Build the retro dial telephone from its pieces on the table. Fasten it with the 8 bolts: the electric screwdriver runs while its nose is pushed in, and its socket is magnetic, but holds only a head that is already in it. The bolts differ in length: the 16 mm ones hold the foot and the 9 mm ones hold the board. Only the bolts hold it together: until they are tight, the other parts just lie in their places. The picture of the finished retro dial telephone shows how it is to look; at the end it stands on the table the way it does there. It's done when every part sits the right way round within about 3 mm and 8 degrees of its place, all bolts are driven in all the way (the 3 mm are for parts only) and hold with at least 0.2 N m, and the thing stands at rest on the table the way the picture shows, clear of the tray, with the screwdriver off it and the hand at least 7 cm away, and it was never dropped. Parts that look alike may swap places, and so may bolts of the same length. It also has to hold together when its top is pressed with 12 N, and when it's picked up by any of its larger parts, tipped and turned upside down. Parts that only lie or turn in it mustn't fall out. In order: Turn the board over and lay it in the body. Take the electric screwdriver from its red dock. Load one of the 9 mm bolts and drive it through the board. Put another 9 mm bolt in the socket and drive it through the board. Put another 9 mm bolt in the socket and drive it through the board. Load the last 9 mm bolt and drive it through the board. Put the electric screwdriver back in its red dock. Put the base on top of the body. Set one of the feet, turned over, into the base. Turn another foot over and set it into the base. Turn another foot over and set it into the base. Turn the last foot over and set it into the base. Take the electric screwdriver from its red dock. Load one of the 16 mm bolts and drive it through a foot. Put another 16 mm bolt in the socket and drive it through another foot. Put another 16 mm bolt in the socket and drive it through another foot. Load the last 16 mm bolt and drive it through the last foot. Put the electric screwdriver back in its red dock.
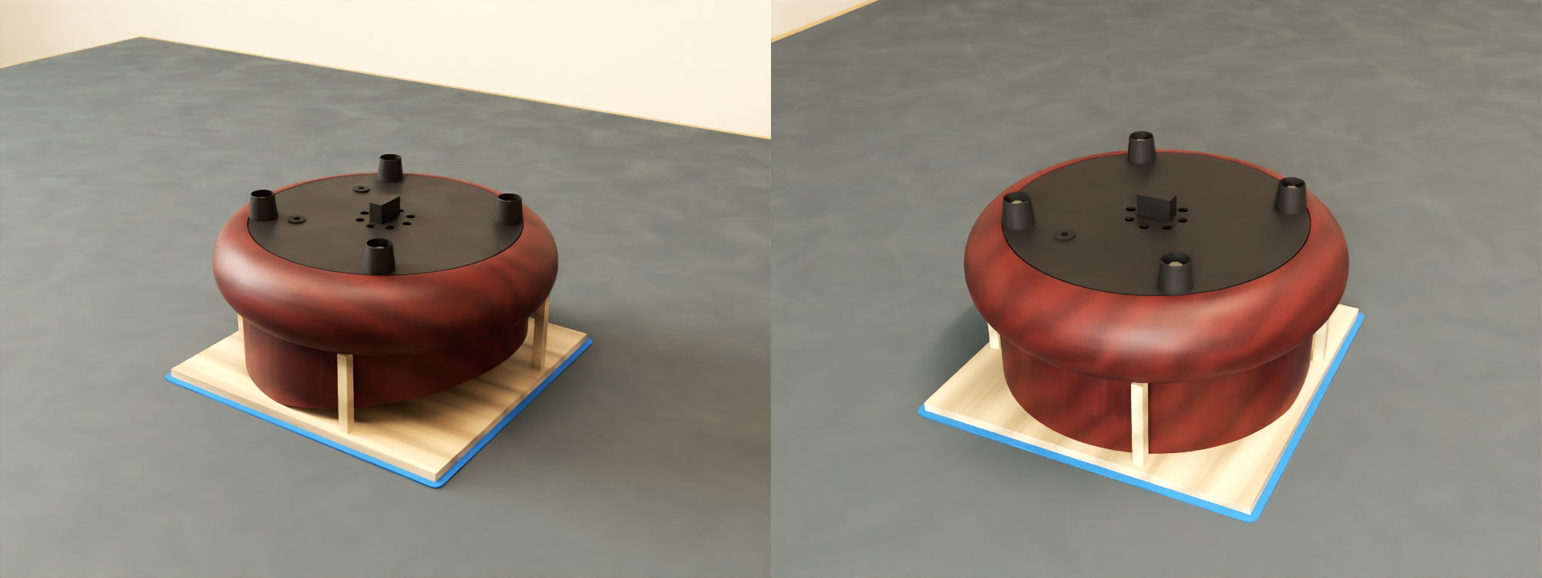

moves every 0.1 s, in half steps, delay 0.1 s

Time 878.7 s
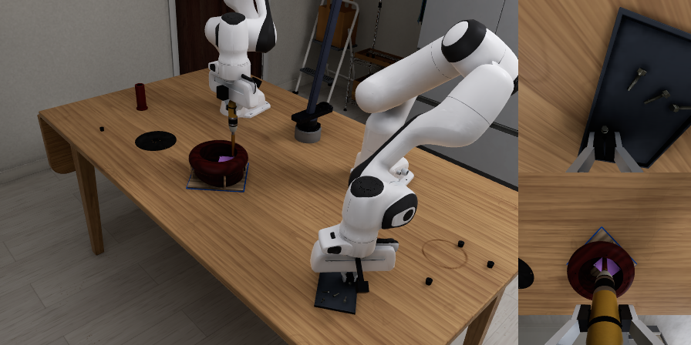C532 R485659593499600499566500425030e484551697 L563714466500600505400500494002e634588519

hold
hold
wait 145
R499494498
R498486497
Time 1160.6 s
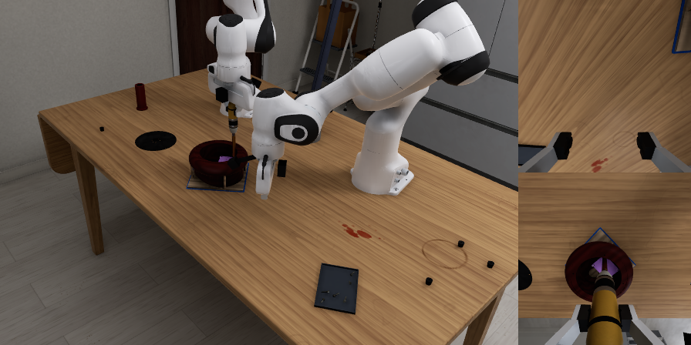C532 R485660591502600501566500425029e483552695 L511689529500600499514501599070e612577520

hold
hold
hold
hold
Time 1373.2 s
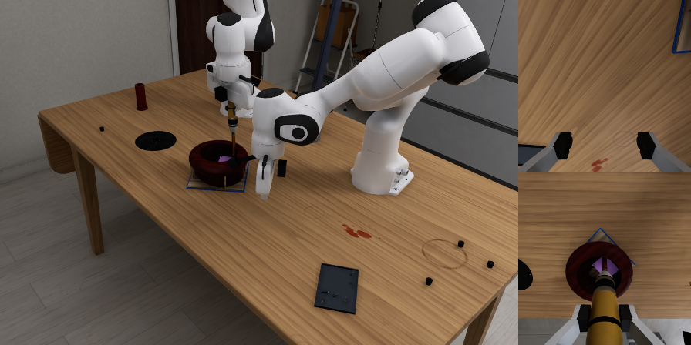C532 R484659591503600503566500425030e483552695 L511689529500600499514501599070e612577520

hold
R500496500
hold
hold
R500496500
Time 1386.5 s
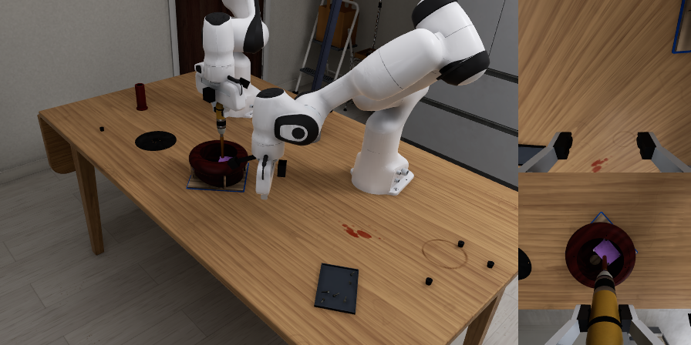C532 R477658585502600501566500425030e480553691 L511689529500600499514501599070e612577520

R527506520
R518504514
R512504509
R508506507
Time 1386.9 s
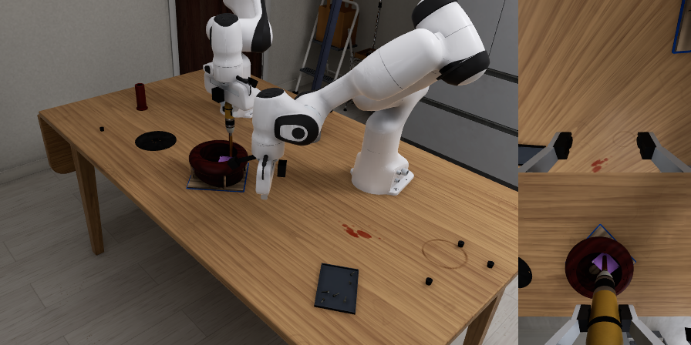C532 R483659590503600502566500425030e482552694 L511689529500600499514501599070e612577520

R506506505
R506504505
R505502504
hold
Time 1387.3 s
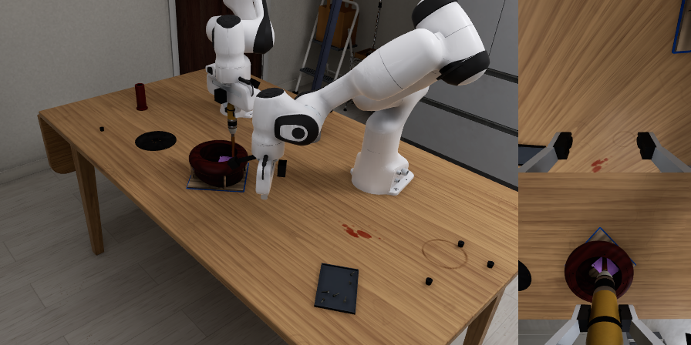C532 R484660591503600502566500425030e482552694 L511689529500600499514501599070e612577520

hold
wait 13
R502500499
hold
hold
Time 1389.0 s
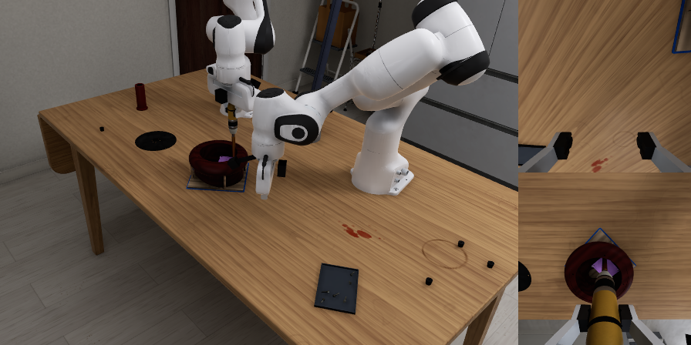C532 R484661591503600502566500425030e482552694 L511689529500600499514501599070e612577520

hold
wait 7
R501500502
hold
R500502500
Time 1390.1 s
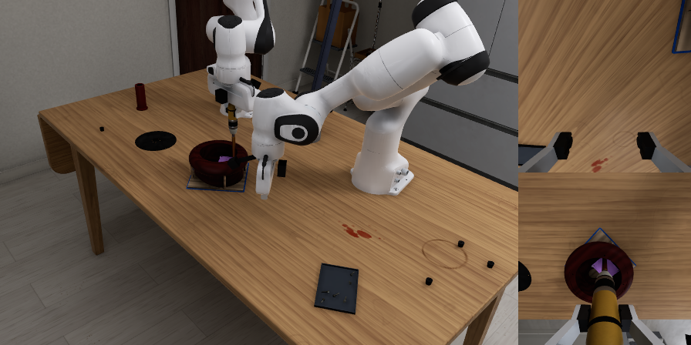C532 R485661591502600502566500425030e482552694 L511689529500600499514501599070e612577520

hold
R500504500
hold
hold
R500502500
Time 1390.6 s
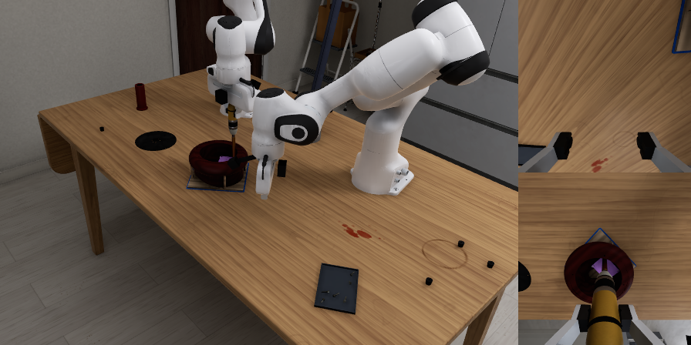C532 R484661591502600502566500425030e482552694 L511689529500600499514501599070e612577520

hold
R500504500
hold
hold
hold
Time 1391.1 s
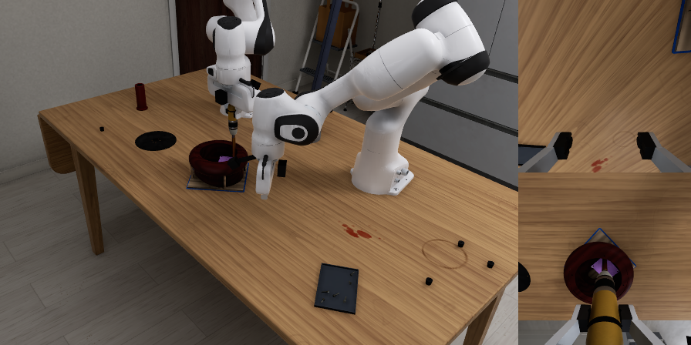C532 R484661591503600502566500425030e482552693 L511689529500600499514501599070e612577520

hold
hold
hold
hold
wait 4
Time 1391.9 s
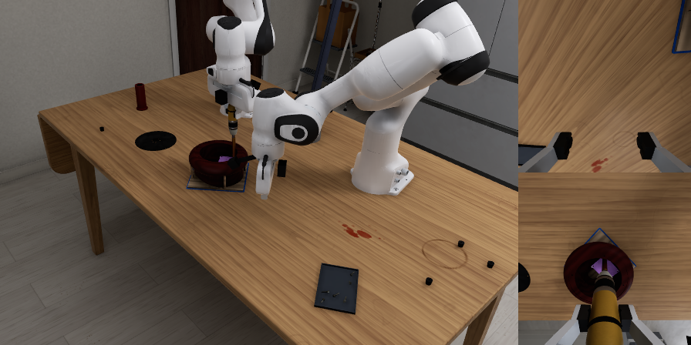C532 R484661591503600502566500425030e482552693 L511689529500600499514501599070e612577520

hold
hold
hold
hold
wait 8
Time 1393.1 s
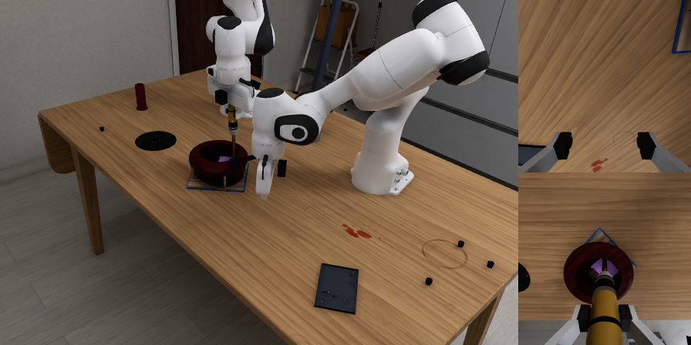C532 R484661591503600502566500425030e482552693 L511689529500600499514501599070e612577520

hold
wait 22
R500500500
hold
R496500505498500497500
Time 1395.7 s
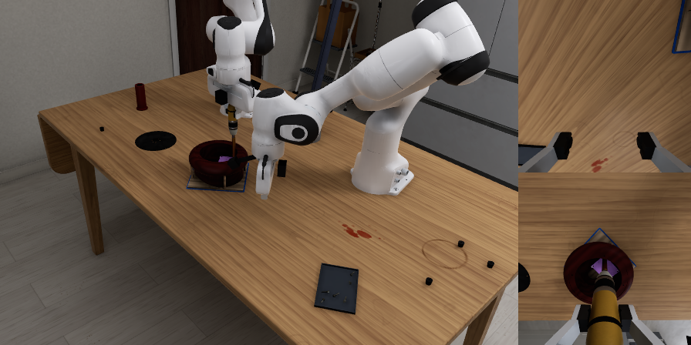C532 R484661591503600502566500425030e482552693 L511689529500600499514501599070e612577520

R492498509495500494500
R488498511492500493500
R491498512494500495500
R490500513495500496500
